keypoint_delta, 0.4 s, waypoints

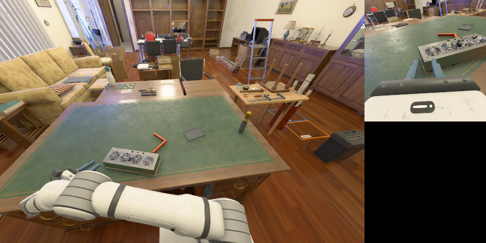R -474 613 338, 39 30 87, 91 0 -41, 33. Base. Camera 709, 0 66 75, 100 0 0

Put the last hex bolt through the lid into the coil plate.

R499499497494501504506501498 B500500500
